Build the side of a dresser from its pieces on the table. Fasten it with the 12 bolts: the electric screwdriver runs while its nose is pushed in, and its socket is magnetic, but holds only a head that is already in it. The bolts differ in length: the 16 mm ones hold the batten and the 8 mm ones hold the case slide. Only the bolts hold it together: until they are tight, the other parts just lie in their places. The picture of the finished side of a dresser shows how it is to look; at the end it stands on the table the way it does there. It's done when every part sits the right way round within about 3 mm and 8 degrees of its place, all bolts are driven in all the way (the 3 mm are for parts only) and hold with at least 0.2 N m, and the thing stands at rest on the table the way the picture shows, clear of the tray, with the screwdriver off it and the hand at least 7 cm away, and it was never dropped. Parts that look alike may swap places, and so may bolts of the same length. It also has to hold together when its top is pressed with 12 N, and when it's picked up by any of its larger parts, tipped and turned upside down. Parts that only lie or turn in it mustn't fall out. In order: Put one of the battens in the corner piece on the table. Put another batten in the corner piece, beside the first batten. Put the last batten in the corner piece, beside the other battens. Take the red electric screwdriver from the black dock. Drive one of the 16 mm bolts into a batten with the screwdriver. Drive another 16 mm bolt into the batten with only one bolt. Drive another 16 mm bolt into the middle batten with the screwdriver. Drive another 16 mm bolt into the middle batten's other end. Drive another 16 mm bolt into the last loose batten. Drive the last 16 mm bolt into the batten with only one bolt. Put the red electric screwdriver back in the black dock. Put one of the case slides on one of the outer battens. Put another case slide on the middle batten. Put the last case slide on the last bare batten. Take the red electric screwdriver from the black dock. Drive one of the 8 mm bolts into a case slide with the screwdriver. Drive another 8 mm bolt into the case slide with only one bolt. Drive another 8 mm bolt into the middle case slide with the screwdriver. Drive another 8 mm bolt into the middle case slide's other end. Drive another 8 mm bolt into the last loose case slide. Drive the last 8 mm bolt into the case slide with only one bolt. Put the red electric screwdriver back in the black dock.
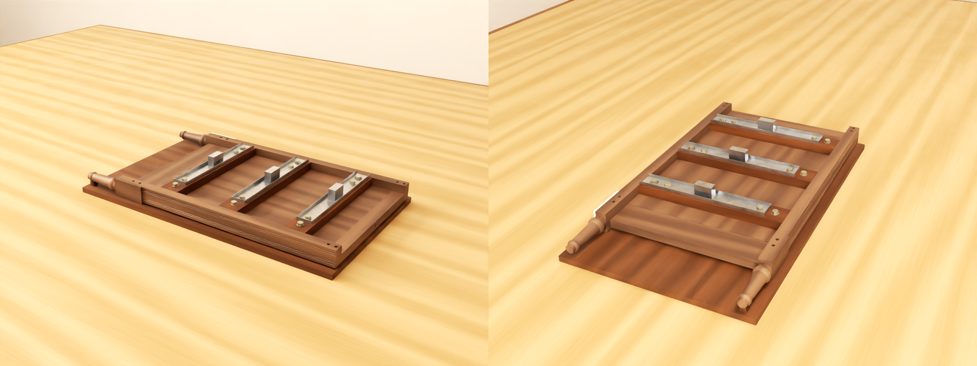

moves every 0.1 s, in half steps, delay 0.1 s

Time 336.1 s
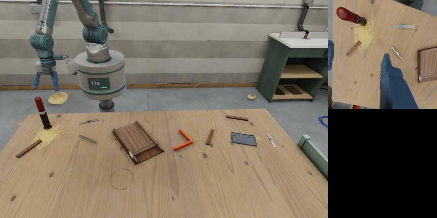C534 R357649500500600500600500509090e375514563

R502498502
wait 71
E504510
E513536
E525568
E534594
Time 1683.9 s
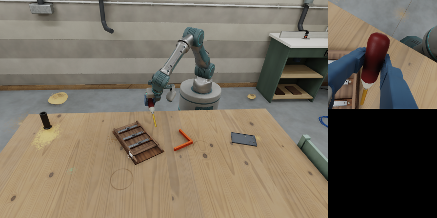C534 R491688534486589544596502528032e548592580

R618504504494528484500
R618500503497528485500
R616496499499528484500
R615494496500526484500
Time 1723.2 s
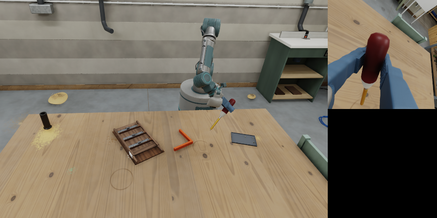C534 R599673500574566486511468406032e572580587

R401476471502532486500
R397476473502532488500
R397478473501530488500
R399478474502530486500
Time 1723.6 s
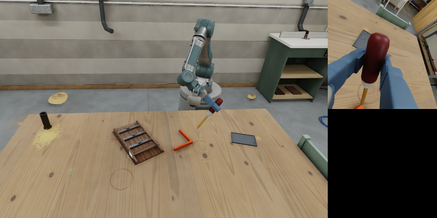C534 R577669493575559470485470406032e563582587

R398478478501530485500
R396476481499530488500
R397478484498530488500
R397480487499530485500
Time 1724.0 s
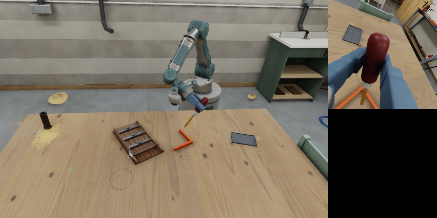C534 R552664488572550452460474412032e551585588

R397486489500530485500
R395486488498530487500
R397488490497530488500
R396488494496528486500
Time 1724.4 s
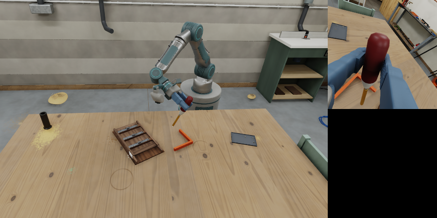C534 R532662485566543439442478422032e544588588

R393492499497528485500
R389494500496530485500
R390496500495530486500
R390498501494530486500
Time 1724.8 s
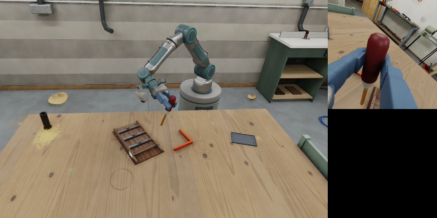C534 R509661484556534425425483436032e535592589

R390500504495530485500
R393502507494530485500
R394506509493532485500
R398510510491532485500
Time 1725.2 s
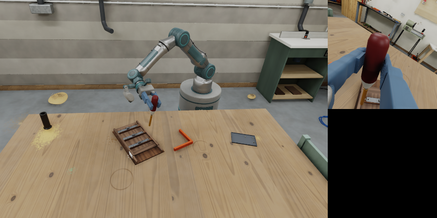C534 R483663485540524412410491457032e523600591

R403514512491532484500
R413520514491530485500
R433522514493524489500
R453522511494518492500
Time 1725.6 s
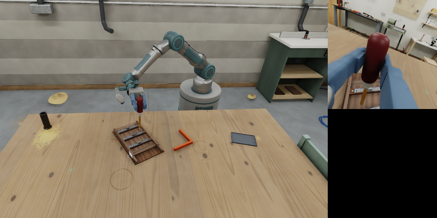C534 R465667487525516405403498474032e517604592

R474522506
R489520506498504498500
R497510504
hold
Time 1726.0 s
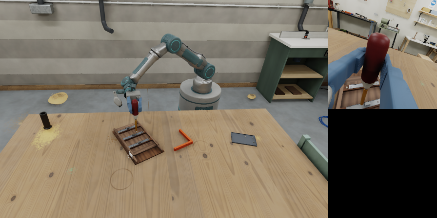C534 R460672488520513403402501480032e514608592

hold
hold
hold
hold
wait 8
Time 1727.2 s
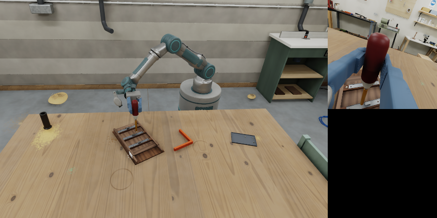C534 R460672488520513403402501480032e514608592

hold
hold
hold
hold
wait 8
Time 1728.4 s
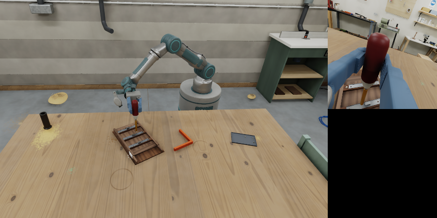C534 R460672488520513403402501480032e514608592

hold
hold
hold
hold
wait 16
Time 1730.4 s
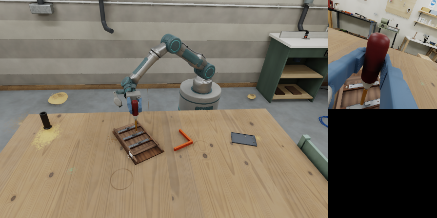C534 R460672488520513403402501480032e514608592

hold
hold
hold
hold
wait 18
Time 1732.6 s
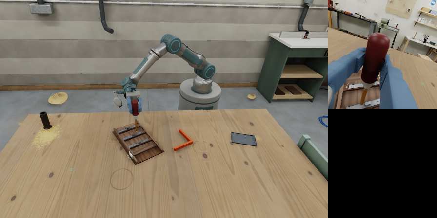C534 R460672488520513403402501480032e514608592

hold
hold
hold
hold
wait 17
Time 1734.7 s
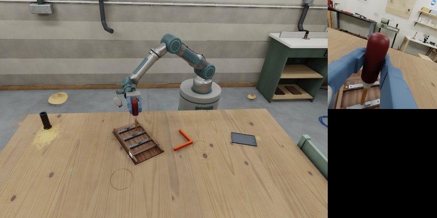C534 R460672488520513403402501480032e514608592

hold
hold
hold
hold
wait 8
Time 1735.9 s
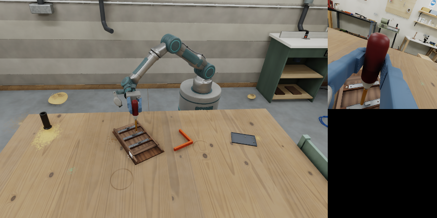C534 R460672488520513403402501480032e514608592

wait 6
R502496502
R498498500
R496502497
R495506495
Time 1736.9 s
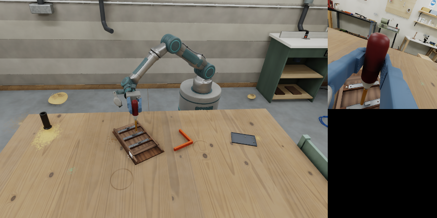C534 R460672488520513403402501480032e513609592

R496506497
R496504499
R498500502
R500498502
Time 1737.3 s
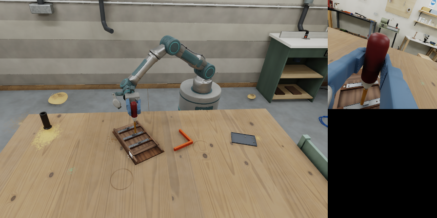C534 R458675487520513403402501480032e512611591

hold
hold
hold
R502496502
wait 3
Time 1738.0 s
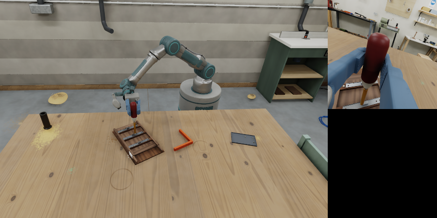C534 R458675487520513403402501480032e512611591

hold
hold
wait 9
R502496500
hold
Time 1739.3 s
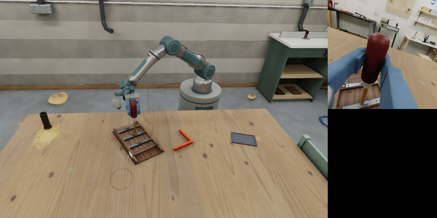C534 R458675487520513403402501480032e512611591

R502496500
R500496502
hold
R500496502
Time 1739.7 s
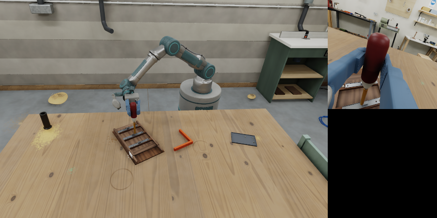C534 R458675486520513403402501480032e512612591

hold
hold
hold
hold
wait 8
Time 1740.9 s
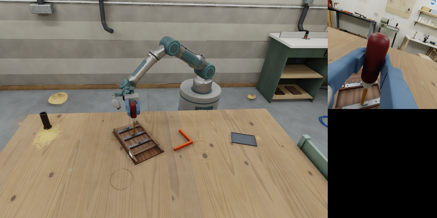C534 R458675486520513403402501480032e511612591

hold
hold
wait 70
R505494503
R507494505
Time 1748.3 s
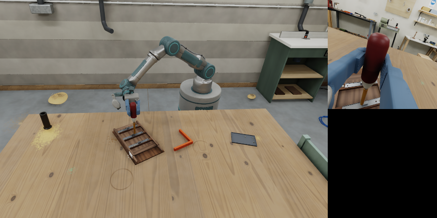C534 R458675486520513403402501480032e512612591

R511490508
R514488511
R525488517
R532490523
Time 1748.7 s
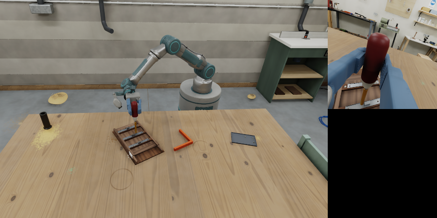C534 R461674488519513403402501480032e513609592

R530490522
R525490519
R519492516
R514492513
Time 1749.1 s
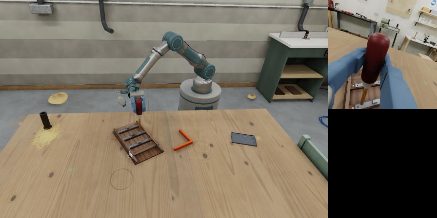C534 R466673492519513403402501481032e516605593

hold
hold
R502496502
hold
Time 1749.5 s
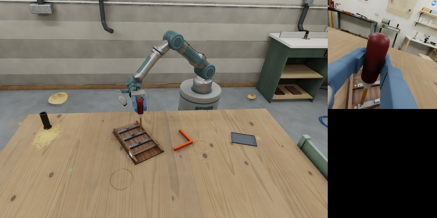C534 R467673493520513403402501480032e517604594

hold
hold
hold
hold
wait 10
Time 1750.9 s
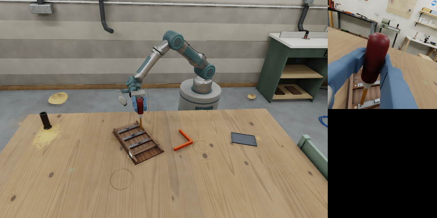C534 R467673493520513403402501480032e517604594

hold
hold
hold
hold
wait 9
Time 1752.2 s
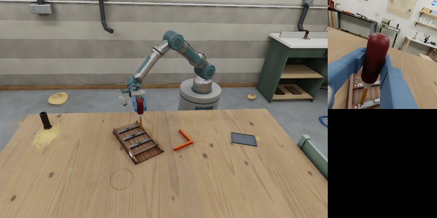C534 R467673493520513403402501480032e517604594

hold
hold
hold
hold
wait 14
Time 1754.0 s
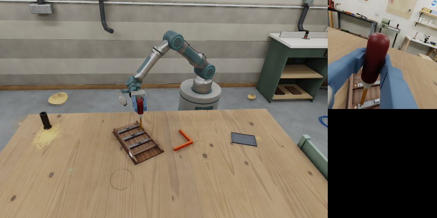C534 R467673493520513403402501480032e517604594

hold
hold
hold
hold
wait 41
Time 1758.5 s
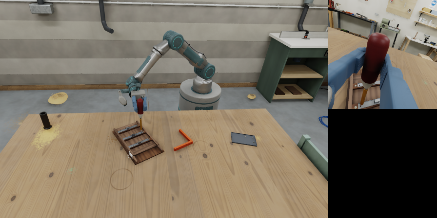C534 R467673493520513403402501480032e517604594

hold
hold
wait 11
R504498503
R504504501
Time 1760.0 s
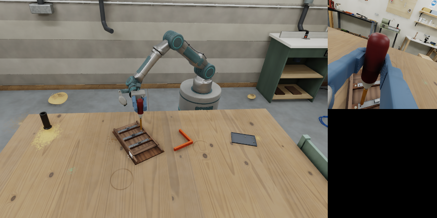C534 R467673493520513403402501480032e517604594

R504508499
R504510501
R504506503
R502502502
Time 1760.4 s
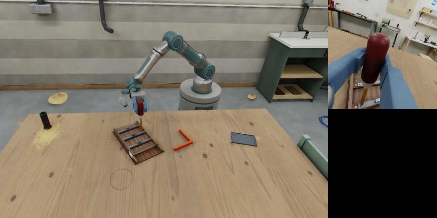C534 R467675492520513403402501480032e516605593

R502498502
hold
hold
hold
R502496502
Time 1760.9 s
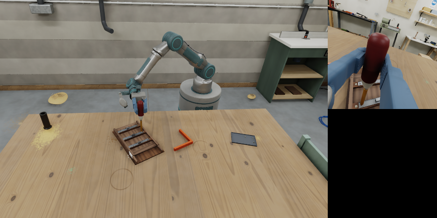C534 R467676492520513403402501480032e516605593

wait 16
R504498503
R504500503
R504500503
hold
R504498501
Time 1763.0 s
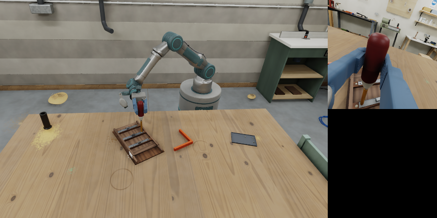C534 R467677492520513403402501480032e516605593

hold
R502500502
hold
R501498504
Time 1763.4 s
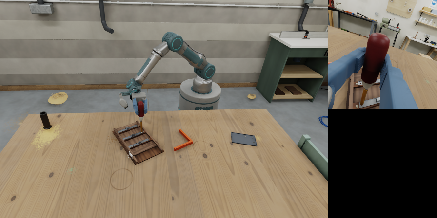C534 R467677492520513403402501480032e515606593

R501498504
R502500502
R502500502
hold
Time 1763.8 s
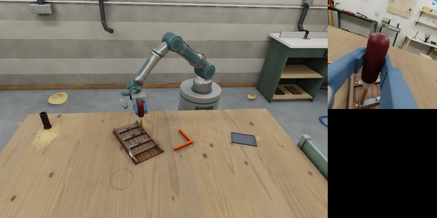C534 R467678493520513403402501480032e515606593

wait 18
R502500502
hold
R502502502
hold
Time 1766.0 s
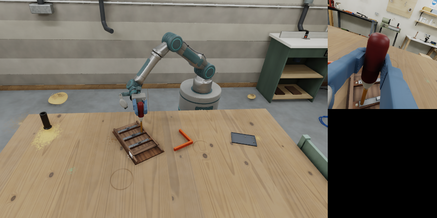C534 R467678493520513403402501480032e515606593

R502502500
hold
R504502503
R504502503
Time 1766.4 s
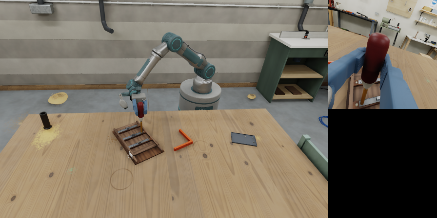C534 R467678492520514403402501480032e515606593

hold
R502504500
hold
hold
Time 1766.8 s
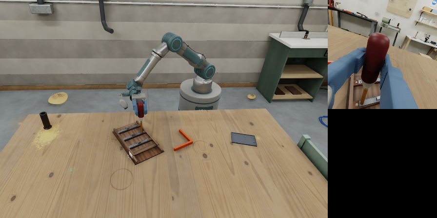C534 R467679492520514403402501480032e515607593

hold
hold
R504502503
hold
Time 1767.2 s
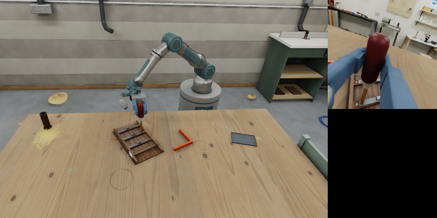C534 R467679492520514403402501480032e515607593

R502504502
hold
hold
hold
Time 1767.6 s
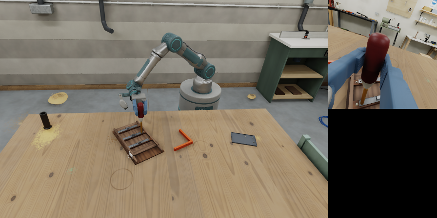C534 R467679493520513403402501480032e515607593

hold
hold
hold
R504504503
